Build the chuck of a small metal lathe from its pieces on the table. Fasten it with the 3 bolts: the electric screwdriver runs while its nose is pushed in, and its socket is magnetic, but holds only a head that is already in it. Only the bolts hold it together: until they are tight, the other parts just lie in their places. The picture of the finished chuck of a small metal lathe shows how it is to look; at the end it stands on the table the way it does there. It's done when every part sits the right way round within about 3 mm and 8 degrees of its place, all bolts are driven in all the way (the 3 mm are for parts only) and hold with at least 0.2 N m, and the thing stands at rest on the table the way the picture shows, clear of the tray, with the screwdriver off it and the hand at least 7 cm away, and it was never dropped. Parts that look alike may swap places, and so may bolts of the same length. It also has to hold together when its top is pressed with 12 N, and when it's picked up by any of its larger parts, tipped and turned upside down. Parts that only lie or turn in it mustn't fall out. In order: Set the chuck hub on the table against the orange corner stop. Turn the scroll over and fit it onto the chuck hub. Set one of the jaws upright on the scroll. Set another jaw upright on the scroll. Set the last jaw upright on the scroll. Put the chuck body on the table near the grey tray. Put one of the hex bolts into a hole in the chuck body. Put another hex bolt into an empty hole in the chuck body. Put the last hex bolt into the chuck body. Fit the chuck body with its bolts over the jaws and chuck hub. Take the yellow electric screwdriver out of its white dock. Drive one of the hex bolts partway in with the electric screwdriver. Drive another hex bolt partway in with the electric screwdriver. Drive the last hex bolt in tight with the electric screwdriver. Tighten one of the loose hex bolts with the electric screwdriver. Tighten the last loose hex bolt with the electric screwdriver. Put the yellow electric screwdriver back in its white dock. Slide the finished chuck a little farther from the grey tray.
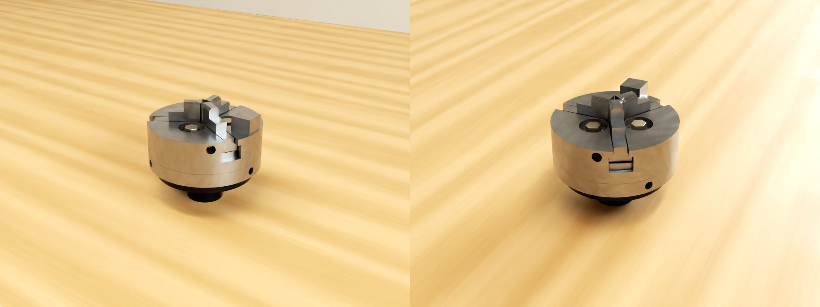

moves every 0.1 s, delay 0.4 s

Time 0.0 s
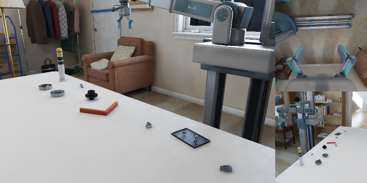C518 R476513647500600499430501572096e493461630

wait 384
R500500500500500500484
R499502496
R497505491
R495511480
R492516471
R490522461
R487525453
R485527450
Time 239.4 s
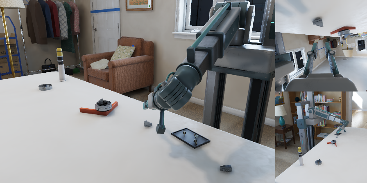C518 R510573443480556580402483487023e535534416

R500497503482516507500
R499497502483516507500
R499498501483516506500
R499499501484517506500
R499499502484517506500
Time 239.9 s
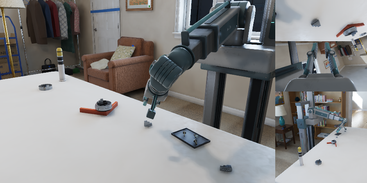C518 R510572444488572568404474511023e531523424

R499499502484518505500
R499499502484518505500
R499500502484518505500
R500501502485518505500
R500502502485518504500
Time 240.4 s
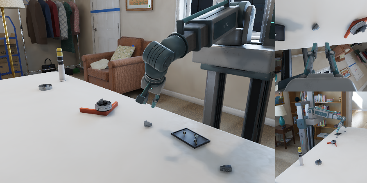C518 R510571444495586551413471540023e528517434

R499502502485519504500
R499502502485519504500
R498503502485519504500
R499507502485519503500
R498512502485520503500
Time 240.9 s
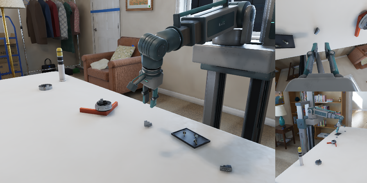C518 R509571445500595531429478567023e527512444

R499520502486519502500
R499527502488517502500
R499529501491513501500
R499525501494508501500
R499516500497504501500
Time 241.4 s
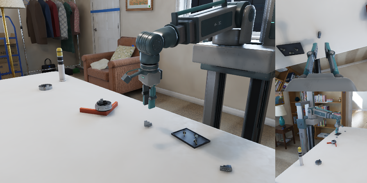C518 R509574445501600510452492587023e527513456

hold
hold
hold
hold
hold
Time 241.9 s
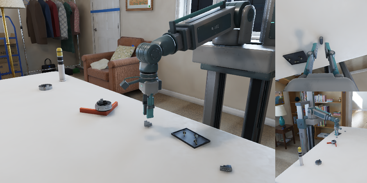C518 R508584446500600499466501594023e527520460

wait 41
R500502500
R501507501
R501512501
R501516501
R500518501
R500516500
R500513500
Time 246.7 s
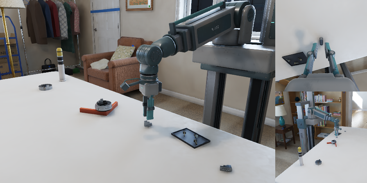C518 R508586446500600499466501594023e527522460

hold
hold
hold
R500500500500500500478
hold
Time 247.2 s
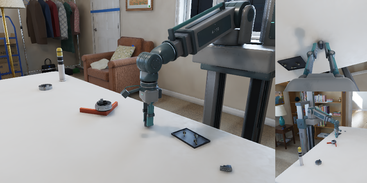C518 R508592446500600499466501594023e527527460

hold
hold
hold
hold
hold
hold
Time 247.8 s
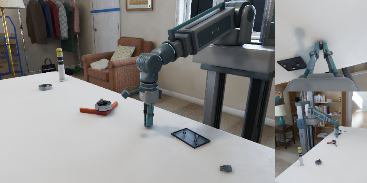C518 R508592446500600499466501594007e527527460

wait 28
R500498500
R501491500
R498483502500498500500
R492475507500494500500
R484472513500488500500
R476473518500482500500
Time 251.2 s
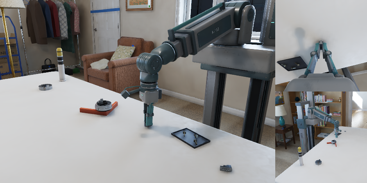C518 R508591446500600499466501594007e527526460

R472475521500478500500
R470478523500477500500
R470481523501476500500
R471483524501476500500
R471485524501475501500
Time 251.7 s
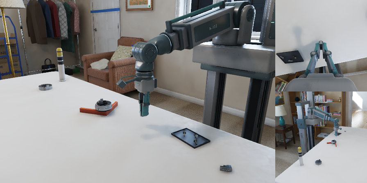C518 R502580451500600499450501587007e522518465

R471486524500475500500
R471489524500475500500
R471491523500476500500
R470493524500476501500
R470494525500476501500
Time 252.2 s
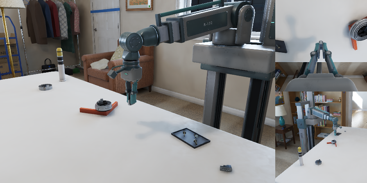C518 R490573461500600499423501564007e511512472

R470495526500475500500
R470497525500475500500
R469499524501475500500
R469502523501475501500
R469504523500476501500
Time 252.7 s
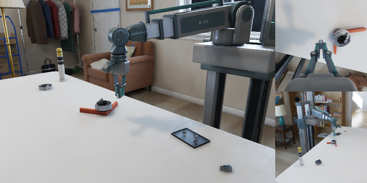C518 R476570473501600499404501529007e500510480

R471507522500478500500
R476509519500481500500
R483511514500486500500
R490509509500491501500
R495506505
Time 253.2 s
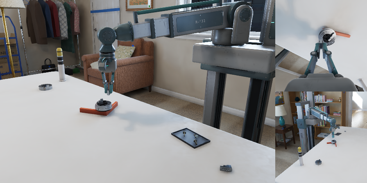C518 R463571483501600499400501495007e488511488

hold
hold
hold
hold
hold
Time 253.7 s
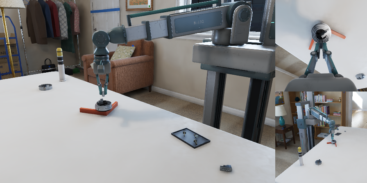C518 R460574486500600499401500484007e483513491

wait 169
R500502500501500500500
R500506500502500500500
R500510499503500500500
R500513499503500500500
R500512499503500500500
R499511499503500500500
R499508499
hold
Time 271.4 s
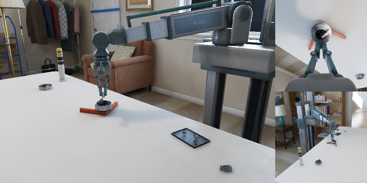C518 R460576486501600501401501485007e483516489

hold
hold
hold
hold
hold
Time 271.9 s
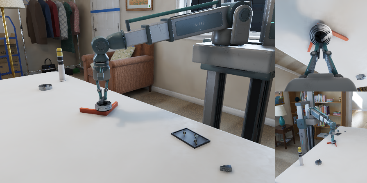C518 R460580486501600504401501485007e483518488

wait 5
R499501500
hold
R500501500
R501500500
R502500500
hold
R501501500
R500501499
hold
hold
R500501499499500500500
R500501499498500500500
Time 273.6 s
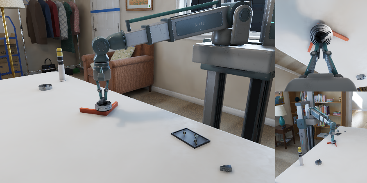C518 R460580485501600505401501485007e483519488

R499500499497500500500
R499501499496500500500
hold
R500500500497500500500
hold
R500501500
hold
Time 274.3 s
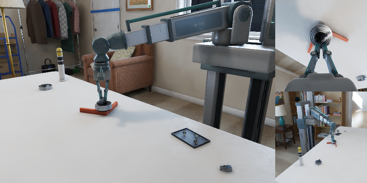C518 R460580485500600501401501485007e483519489

R500501501
hold
hold
hold
R500500500
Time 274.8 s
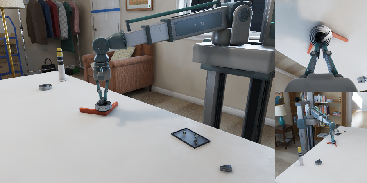C518 R460581485500600499401500485007e483519490

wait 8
R500501500500500500514
R500501500500500500510
hold
hold
hold
hold
R500497500
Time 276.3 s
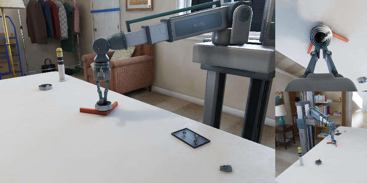C518 R460581485500600499401500485018e483519490

R500492501
R500485503500500500540
R500479505500500500540
R500477505500500500540
R499479504500500500540
R499484502
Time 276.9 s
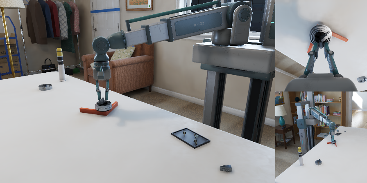C518 R460578486500600499401500485017e483517491

hold
hold
hold
hold
hold
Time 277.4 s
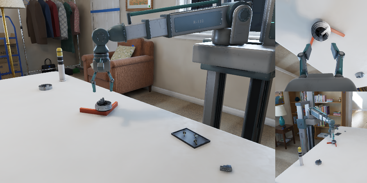C518 R459571487500600499401500485060e483511492

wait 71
R501500500500500500518
R503499497500501500500
R507497492
R515494482500502500500
R523490472500503500500
R531488463500504500500
R537487457500504499500
R541489454500504499500
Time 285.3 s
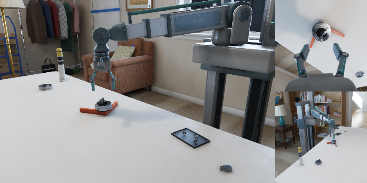C518 R462570484500600499401500486078e485510490

R543492452500504500500
R544494452500504500500
R543496453499505500500
R543499453499505499500
R543503452499505499500
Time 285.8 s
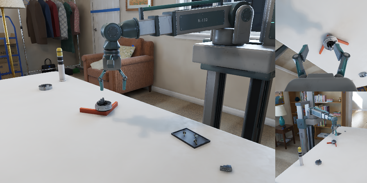C518 R478565465501600500400500492078e499506476

R543505450500504500500
R542506448500504500500
R541506448500504500500
R542506450499505499500
R542507451499505499500
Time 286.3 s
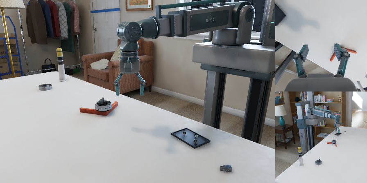C518 R496566445500600500400500499078e515506460

R543508451499505499500
R542510451499504500500
R542511451499504500500
R541512452499504500500
R542512453500505499500
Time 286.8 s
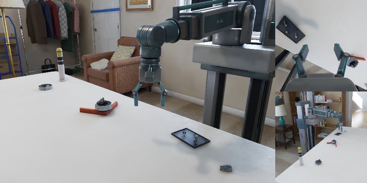C518 R514568424501600500400501506078e529508443

R543514453500505499500
R544515453500504499500
R542517453499504500500
R540518453499504500500
R539520454499504500500
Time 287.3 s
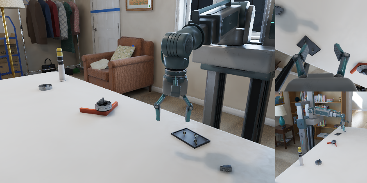C518 R530573406500600500401500512078e543512425

R538522455500504499500
R536523459500504499500
R533524462500504499500
R527521469
R520516477499502500500
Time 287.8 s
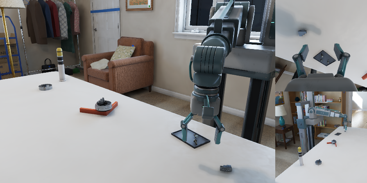C518 R547581386500600500402500518078e556519408

R512509486
hold
hold
hold
hold
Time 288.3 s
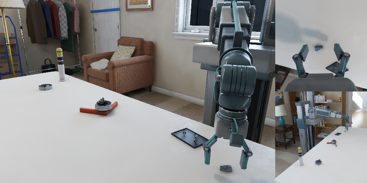C518 R557589374500600500402500522078e565526396

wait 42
R500499500500500500468
R501495500
R502489500499500500500
R502479502498500500500
R503468503496500500500
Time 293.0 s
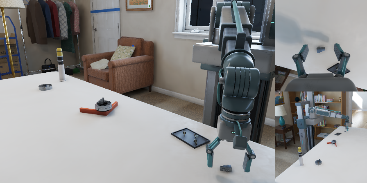C518 R558589373500600499402500522078e565526396

R502457505494500501500
R503450506492500502500
R503452510488500503500
R504460513484500503500
R505479516480500504500
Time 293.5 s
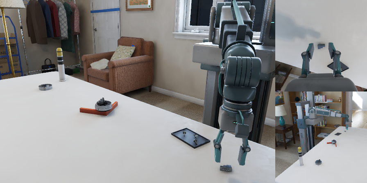C518 R559577374500600494402501522046e566518399

R506499516479500504500
R506523514482500504500
R504539512486501503500
R503547509490501503500
R502546506493501502500
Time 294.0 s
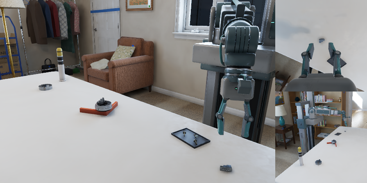C518 R560566379495596473402501521046e571508417

R502536503
R500526501498500501500
R500514500
hold
hold
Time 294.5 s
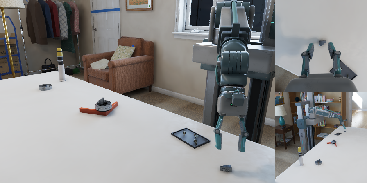C518 R562583383491591459403501522046e574524428

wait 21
R499504500
R498508499
R496513499
R496516498
R497515499
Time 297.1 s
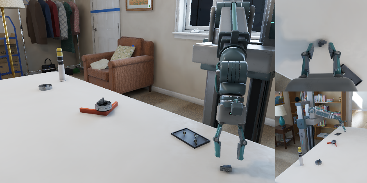C518 R562587383491591459402500522046e574527428

R498512499
R499508499
hold
hold
R500500500500501500478
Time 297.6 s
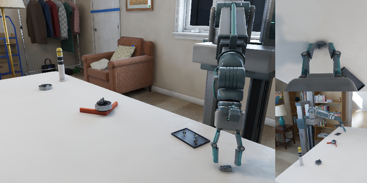C518 R560592382491591458403500522046e573531427

hold
hold
hold
hold
hold
